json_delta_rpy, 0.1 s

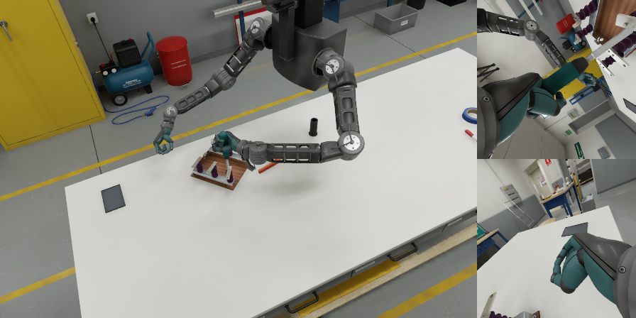R 705 -186 113, 9 85 -52, 99 -14 -5, 0, tips 18 39 106, 19 50 107, 7 44 70, -10 40 62. L 597 83 303, 85 -53 -4, 53 85 4, 0, tips 36 -63 103, 20 -36 69, 6 -35 69, -9 -33 62. Base. Camera 1079 1095 1340, -36 -60 -71, -81 59 -8

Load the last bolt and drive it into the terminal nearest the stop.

{"left": {"position": {"x": -0.5, "y": -0.4, "z": -1.0}}}
